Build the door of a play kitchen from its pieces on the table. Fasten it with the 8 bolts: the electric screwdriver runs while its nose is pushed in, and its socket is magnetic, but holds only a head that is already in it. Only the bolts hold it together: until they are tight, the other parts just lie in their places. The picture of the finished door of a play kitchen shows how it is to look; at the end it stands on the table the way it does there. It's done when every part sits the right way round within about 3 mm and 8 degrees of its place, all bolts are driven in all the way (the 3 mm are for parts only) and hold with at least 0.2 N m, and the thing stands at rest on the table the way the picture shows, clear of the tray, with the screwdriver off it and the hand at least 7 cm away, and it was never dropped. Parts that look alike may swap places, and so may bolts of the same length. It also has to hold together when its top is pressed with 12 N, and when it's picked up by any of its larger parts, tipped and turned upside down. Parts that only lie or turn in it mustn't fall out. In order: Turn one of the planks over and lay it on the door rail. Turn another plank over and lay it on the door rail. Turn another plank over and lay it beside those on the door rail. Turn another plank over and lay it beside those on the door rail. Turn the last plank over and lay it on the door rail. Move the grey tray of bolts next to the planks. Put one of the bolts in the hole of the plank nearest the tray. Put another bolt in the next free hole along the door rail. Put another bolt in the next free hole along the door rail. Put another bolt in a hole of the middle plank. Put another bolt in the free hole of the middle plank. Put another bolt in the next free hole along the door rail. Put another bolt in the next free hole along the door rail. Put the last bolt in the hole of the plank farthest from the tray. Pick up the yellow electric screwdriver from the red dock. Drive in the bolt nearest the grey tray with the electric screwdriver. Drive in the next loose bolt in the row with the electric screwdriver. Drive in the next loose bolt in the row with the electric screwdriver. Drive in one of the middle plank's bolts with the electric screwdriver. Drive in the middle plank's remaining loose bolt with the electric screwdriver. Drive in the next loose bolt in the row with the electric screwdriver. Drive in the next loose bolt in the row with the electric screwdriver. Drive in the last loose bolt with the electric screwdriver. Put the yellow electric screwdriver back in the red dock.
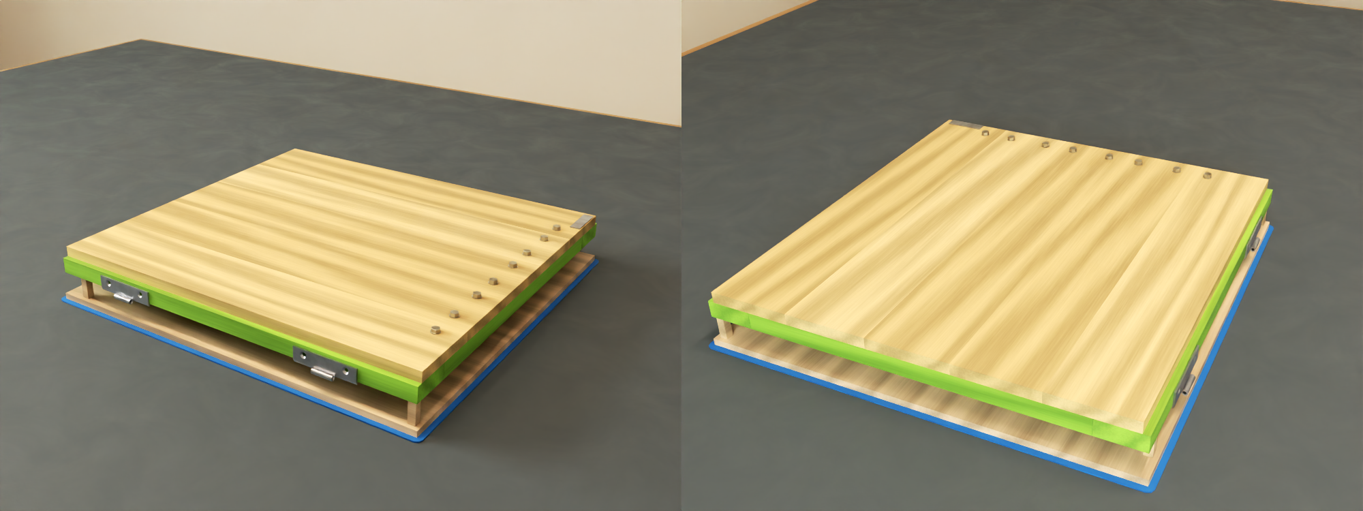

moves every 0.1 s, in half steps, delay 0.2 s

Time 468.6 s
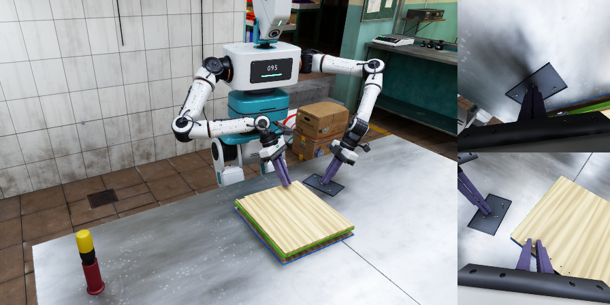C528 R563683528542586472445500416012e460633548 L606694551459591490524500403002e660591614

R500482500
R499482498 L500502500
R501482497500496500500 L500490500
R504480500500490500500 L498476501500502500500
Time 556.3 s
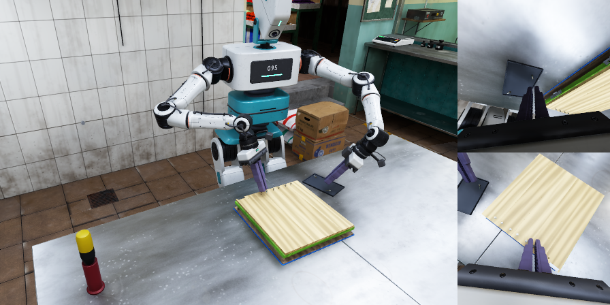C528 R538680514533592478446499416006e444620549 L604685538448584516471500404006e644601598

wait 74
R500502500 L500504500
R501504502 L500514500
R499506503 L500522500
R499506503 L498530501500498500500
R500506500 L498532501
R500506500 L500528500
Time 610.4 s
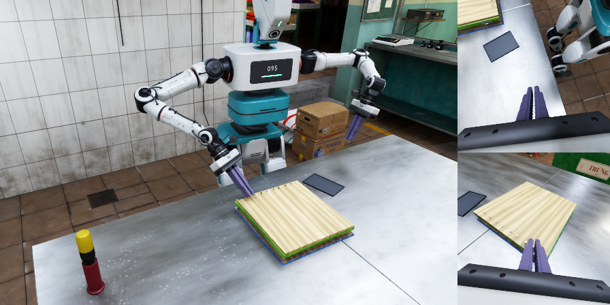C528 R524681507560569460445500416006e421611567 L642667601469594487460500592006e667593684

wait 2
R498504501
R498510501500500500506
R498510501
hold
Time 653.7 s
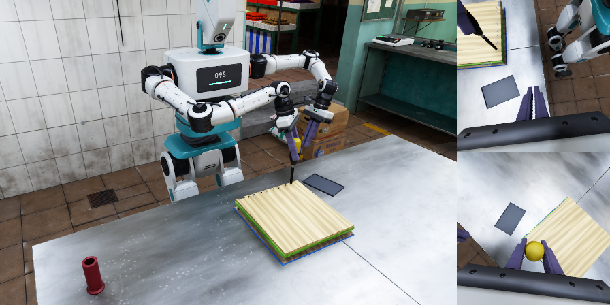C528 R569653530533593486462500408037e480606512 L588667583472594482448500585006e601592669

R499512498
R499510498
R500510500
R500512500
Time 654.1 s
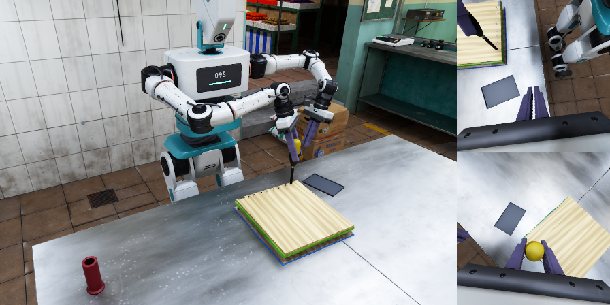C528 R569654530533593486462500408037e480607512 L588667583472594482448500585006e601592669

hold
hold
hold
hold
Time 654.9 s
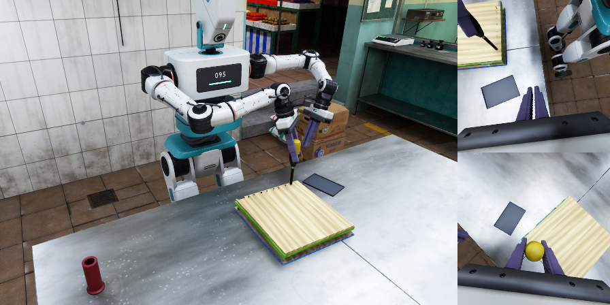C528 R569654530533593486462500408037e480607512 L588667583472594482448500585006e601592669

R500510500
hold
hold
hold
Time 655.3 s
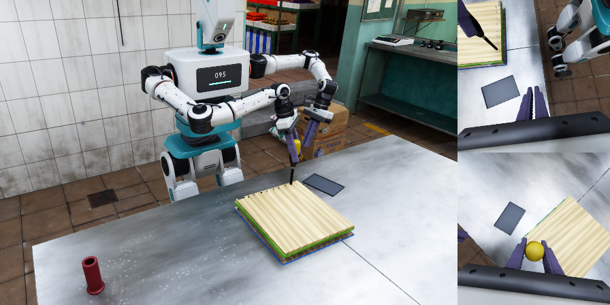C528 R569654530533593486462500408037e480607512 L588667583472594482448501585006e601592669

R500510500
hold
hold
hold
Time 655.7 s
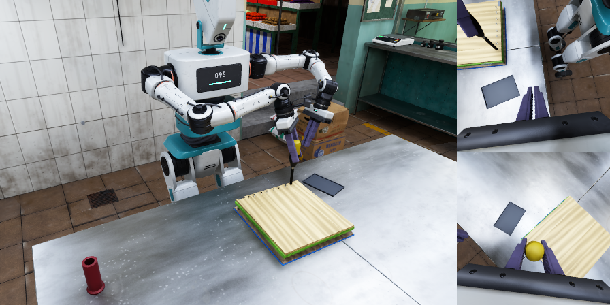C528 R569654530533593486462500408037e480607512 L588667583472594482448501585006e601592669

hold
R500510500
R498510501
hold
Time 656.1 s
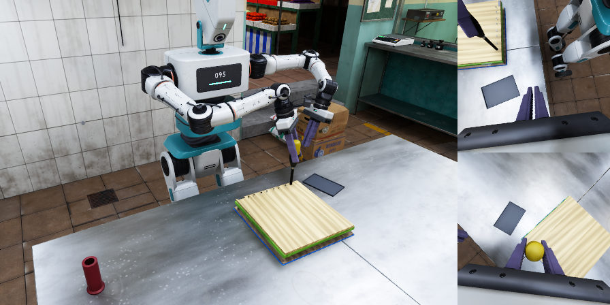C528 R569655530533593486462500408037e480608512 L588667583472594482448500585006e601592669

hold
R500510500
hold
hold
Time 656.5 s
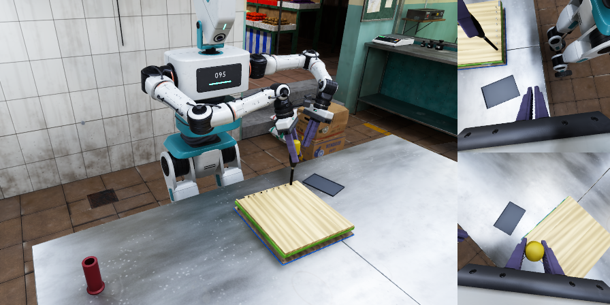C528 R569655530533593486462499408037e480608512 L588667583472594482448500585006e601592669

R500510500
hold
R500510500
hold
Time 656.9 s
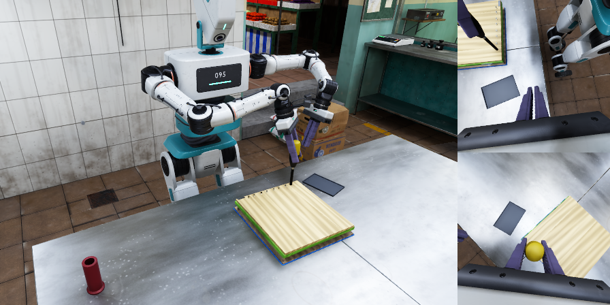C528 R569655530533593486462500408037e480608512 L588667583472594482448501585006e601592669

hold
R500510500
hold
hold
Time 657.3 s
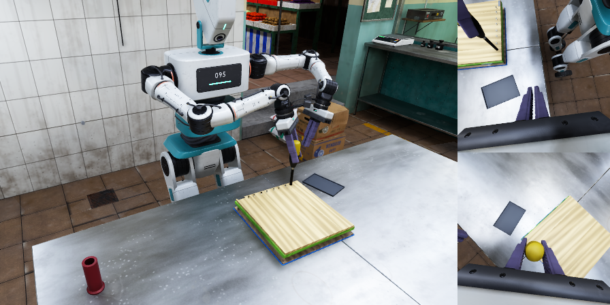C528 R569655530533593486462500408037e480608512 L588667583472594482448500585006e601592669

hold
hold
hold
hold
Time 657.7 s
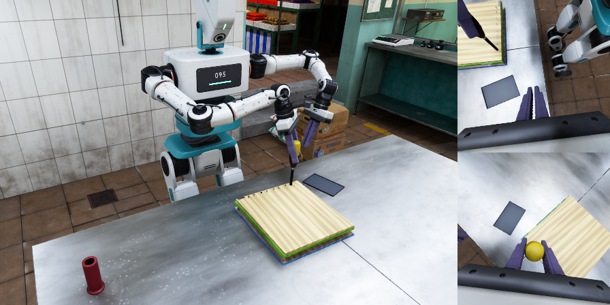C528 R569655530533593486462500408037e480608512 L588667583472594482448500585006e601592669

hold
hold
hold
hold
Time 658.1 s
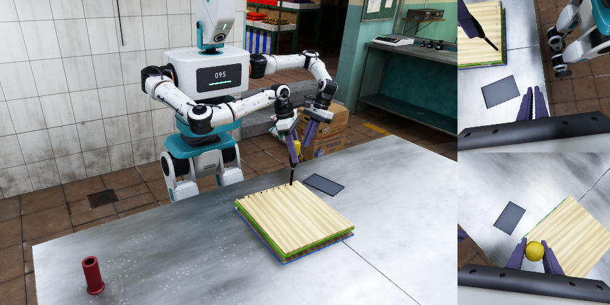C528 R569655530533593486462500408037e480608512 L588667583472594482448501585006e601592669

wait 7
R500502500
R500494500
R500482500
R497470499
R490464495e496476491
R481472490
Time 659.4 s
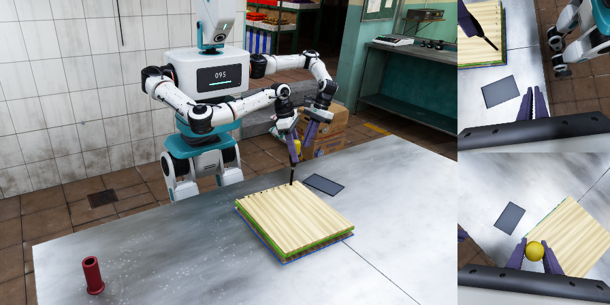C528 R570654530533594486462500408037e480607512 L588667583472594482448500585006e601593669

R477486485501502502500
R478496487
R486500493
hold
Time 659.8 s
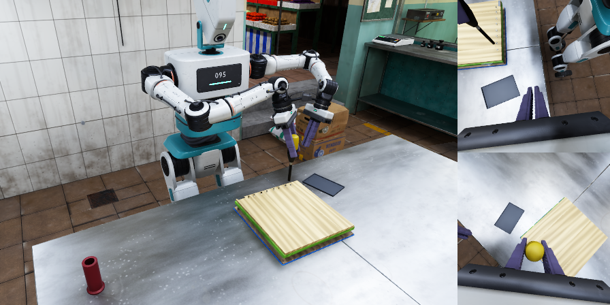C528 R566648528532594486461500408037e477604508 L588667583472594482448500585006e601592669

hold
hold
hold
hold
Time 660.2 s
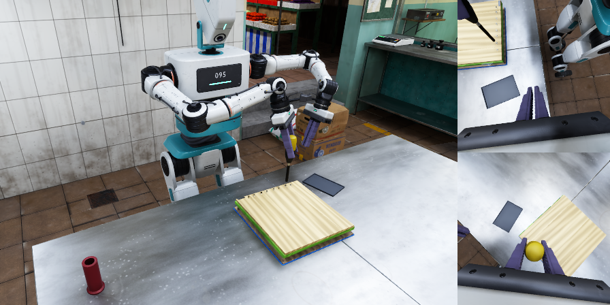C528 R564648527532594486461500408037e477604508 L588667583472594482448500585006e601592669

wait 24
R498506501
R496516500
R496518500
R497512499
R500508500
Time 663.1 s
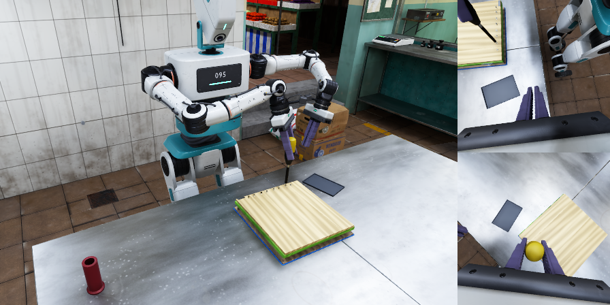C528 R564651527532594486461500408037e476606508 L588667583472594482448500585006e601592669

R500506500
R498506501
R499508503
R501512502
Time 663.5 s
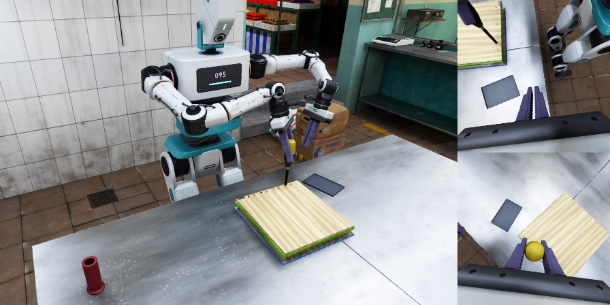C528 R564653527532594486461500408037e476607508 L588667583472594482448500585006e601592669

R501512502
R500512500
hold
R497512499
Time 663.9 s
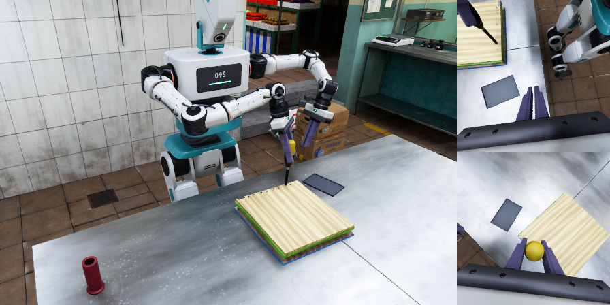C528 R564653527532594486461500408037e476607508 L588667583472594482448501585006e601592669

R498514501
hold
hold
hold
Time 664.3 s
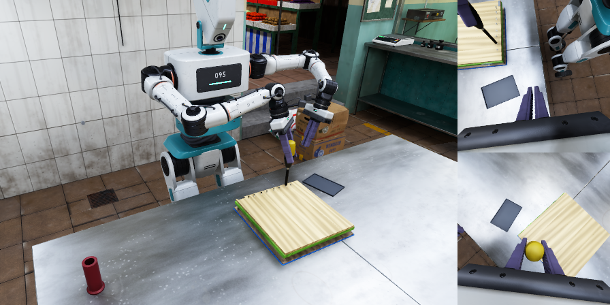C528 R564654527532594486461500408037e476608508 L588667583472594482448501585006e601592669

hold
R499510498
R500512500
hold
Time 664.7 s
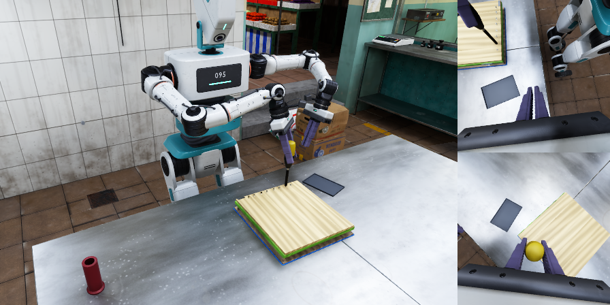C528 R564654527532594486461500408037e476608508 L588667583472594482448500585006e601592669

hold
hold
hold
hold
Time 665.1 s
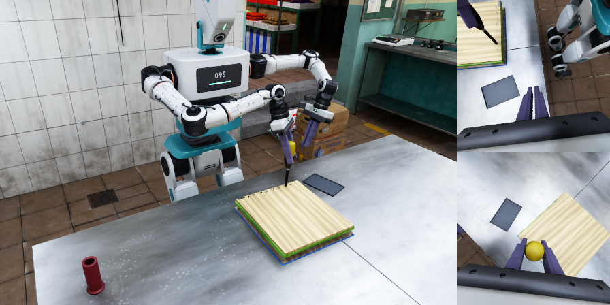C528 R564654527532594486461500408037e476608508 L588667583472594482448501585006e601592669

hold
hold
hold
hold
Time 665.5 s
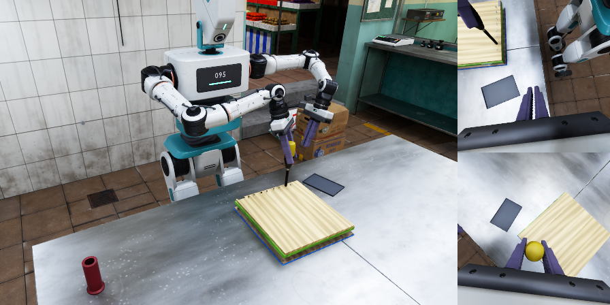C528 R564654527532594486461500408037e476608508 L588667583472594482448500585006e601592669

hold
R500510500
hold
hold
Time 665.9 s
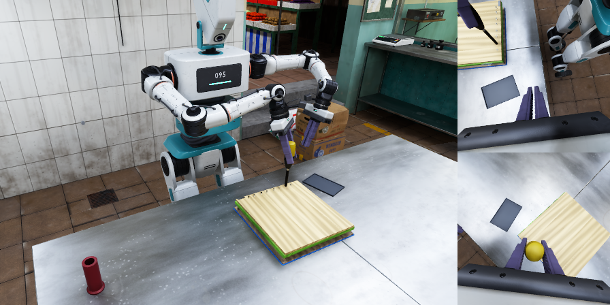C528 R564655527532594486461500408037e476608508 L588667583472594482448500585006e601592669

hold
R500510500
hold
hold
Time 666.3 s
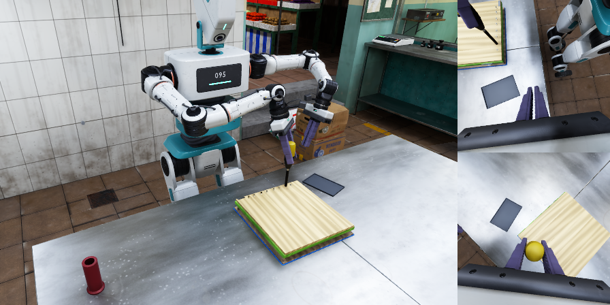C528 R564655527532594486461500408037e476608508 L588667583472594482448501585006e601592669

R500510500
hold
hold
R500510500
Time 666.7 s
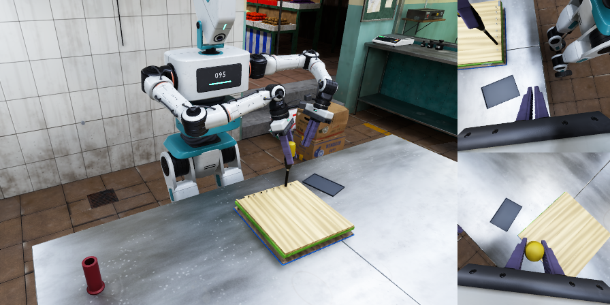C528 R564655527532594486461500408037e476608508 L588667583472594482448501585006e601592669

hold
hold
hold
R500510500
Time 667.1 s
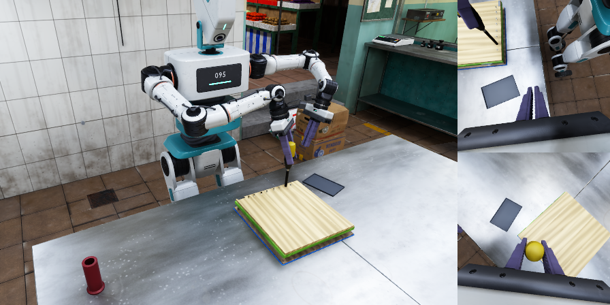C528 R564655527532594486461500408037e476608508 L588667583472594482448500585006e601592669

hold
hold
hold
hold
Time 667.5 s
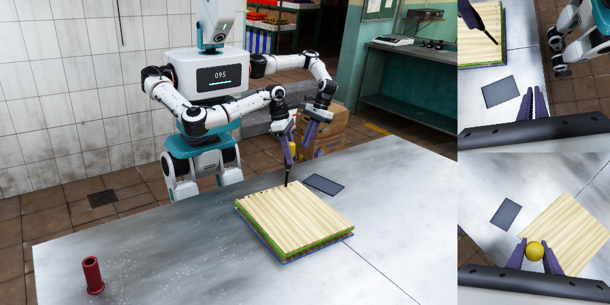C528 R564655527532594486461500408037e476608508 L588667583472594482448501585006e601592669

hold
hold
hold
hold
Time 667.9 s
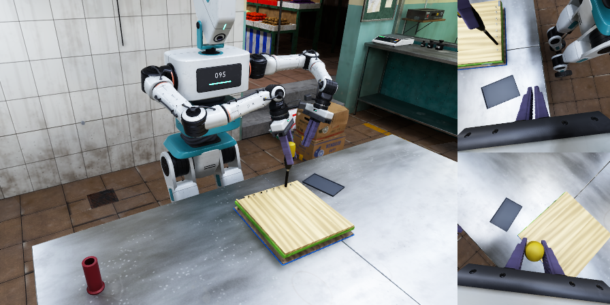C528 R564655527532594486461500408037e476608508 L588667583472594482448501585006e601592669

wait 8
R500504500
R498500501
R498492501
R500482500
R497470499
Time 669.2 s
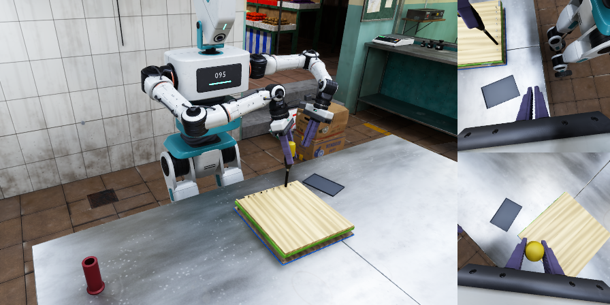C528 R564655527532594486461500408037e476608508 L588667583472594482448500585006e601593669

R493464498
R483474494
R471486486
R468496485
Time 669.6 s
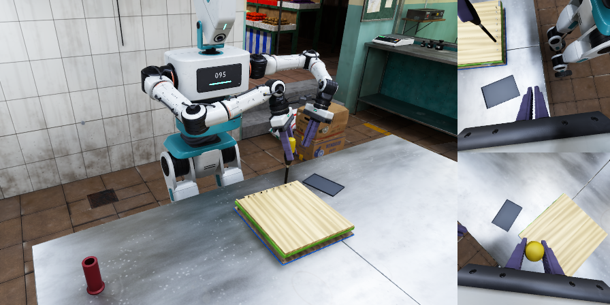C528 R563649527532594486461500408037e475606507 L588667583472594482448500585006e601592669

R474500489
R484500493
hold
hold
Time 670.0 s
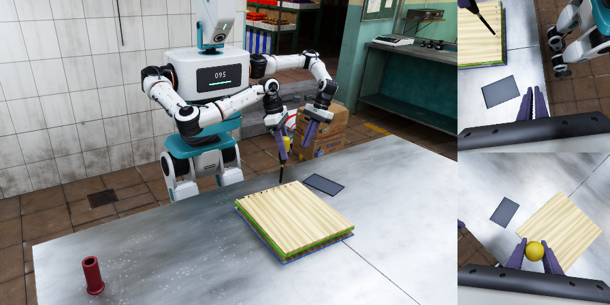C528 R557648524532594486461500408037e470607504 L588667583472594482448500585006e601592669

hold
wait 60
R500500500
R499506498
R501512497
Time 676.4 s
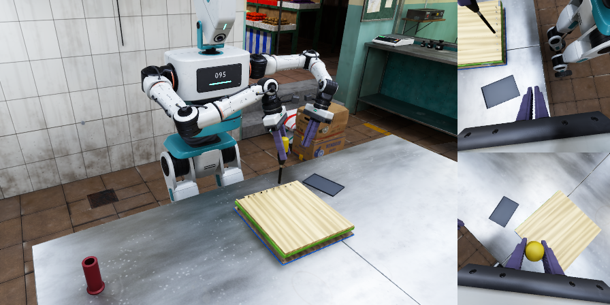C528 R557649524532594486461500408037e470607504 L588667583472594482448500585006e601592669

R501514497
R500512500
R498508501
R498506501
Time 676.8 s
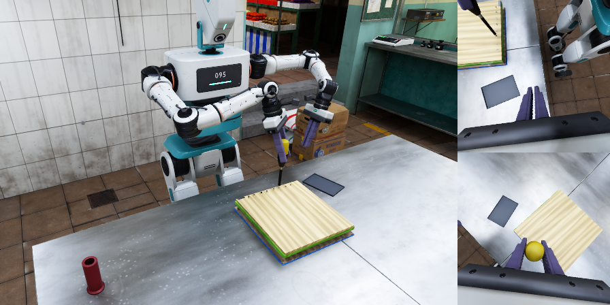C528 R557652523532594486461500408037e469608504 L588667583472594482448500585006e601592669

R500506500
R498508501
R498510501
R498512501
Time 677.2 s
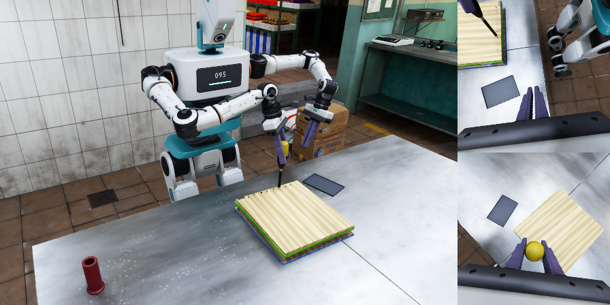C528 R557653523532594486461500408037e469609504 L588667583472594482448501585006e601592669

R500514500e499500498
hold
R500510500
hold
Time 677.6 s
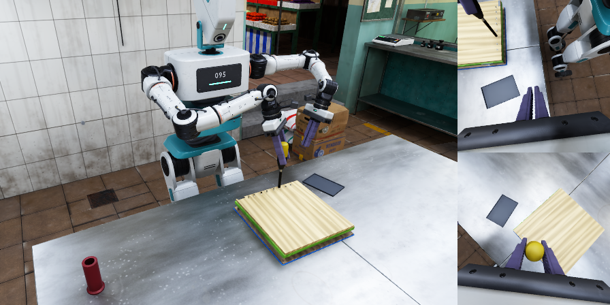C528 R557654523532594486461500408037e469609504 L588667583472594482448500585006e601593669

R500510500
hold
hold
hold
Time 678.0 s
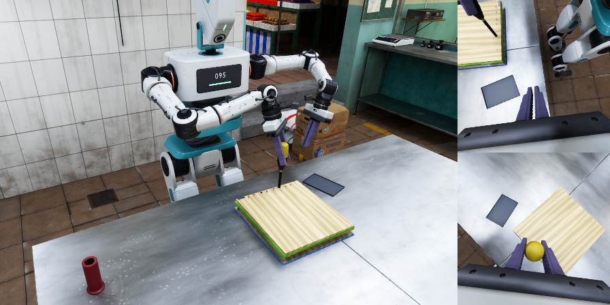C528 R557654523532594486461500408037e469609504 L588667583472594482448500585006e601593669

hold
R500510500
hold
hold
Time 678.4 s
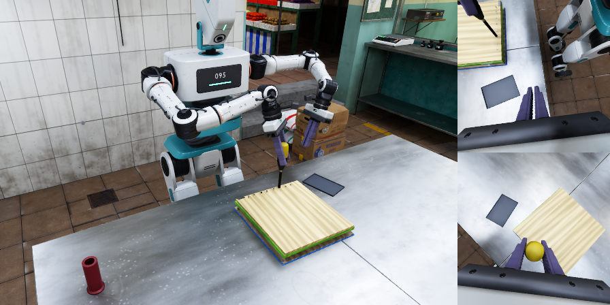C528 R557654523532594486461500408037e469609504 L588667583472594482448500585006e601593669

hold
hold
R500510500
hold
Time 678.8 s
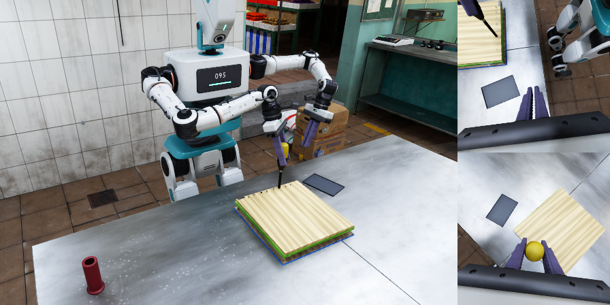C528 R557654523532594486461500408037e469609504 L588667583472594482448500585006e601593669

hold
hold
hold
R499510498
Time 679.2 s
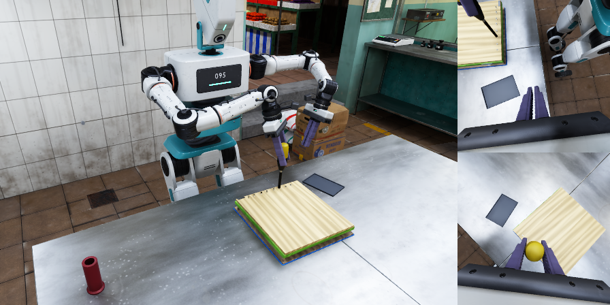C528 R557654523532594486461500408037e469609504 L588667583472594482448501585006e601593669

hold
hold
hold
hold
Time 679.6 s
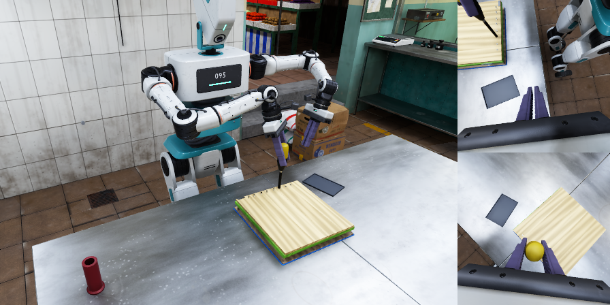C528 R557655523532594486461500408037e469609504 L588667583472594482448501585006e601593669

R500510500
hold
hold
R500510500
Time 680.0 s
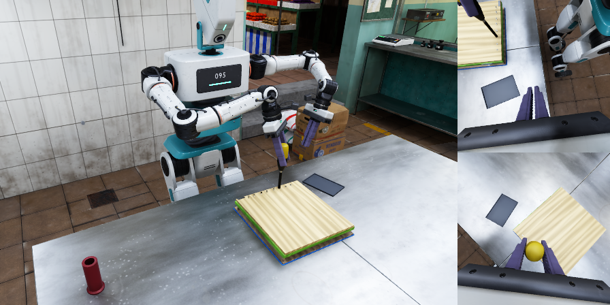C528 R557655523532594486461500408037e469609504 L588667583472594482448501585006e601593669

hold
hold
hold
R499510498
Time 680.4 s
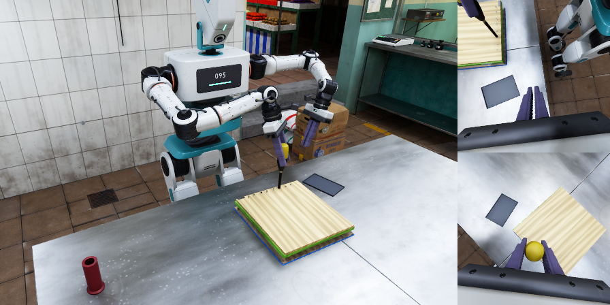C528 R557655523532594486461500408037e469609504 L588667583472594482448501585006e601593669

hold
hold
R498510501
hold
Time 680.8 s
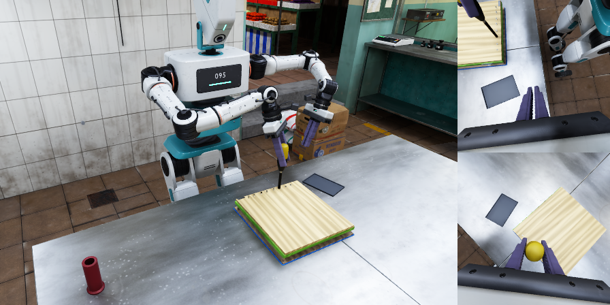C528 R557655523532594486461500408037e469609504 L588667583472594482448501585006e601593669

hold
hold
hold
hold
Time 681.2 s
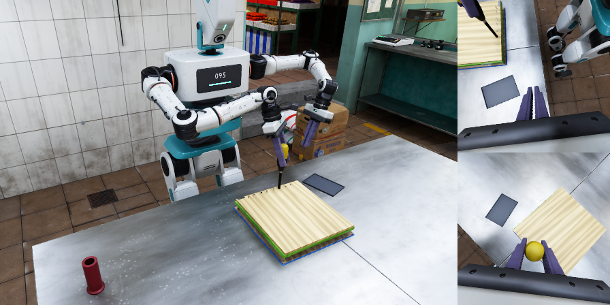C528 R557655523532594486461500408037e469610504 L588667583472594482448500585006e601593669

hold
hold
hold
hold
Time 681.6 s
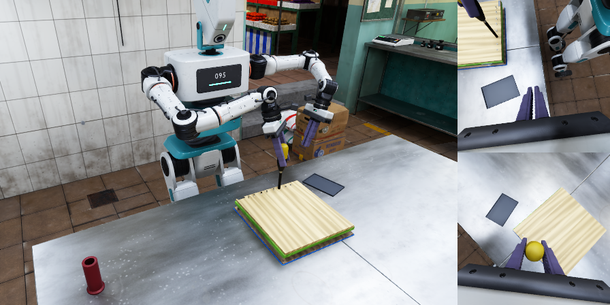C528 R557655523533594486462500408037e469610504 L588667583472594482448500585006e601593669

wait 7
R500504500
R500496500
R500486500
R500474500
